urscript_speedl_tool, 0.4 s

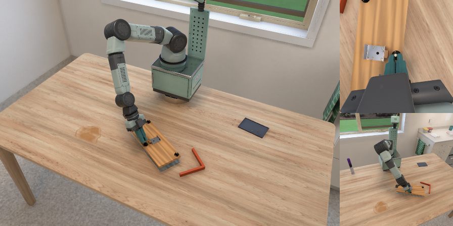R -122 1080 1025, 38 85 -36, -66 -2 -75, 6. Camera 1160, 1 66 75, 100 -1 0

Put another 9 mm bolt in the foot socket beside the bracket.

speedl(in_tool([-0.004, 0.000, 0.007, 0.00, 0.00, 0.00]), a=5)
rq_move(245)
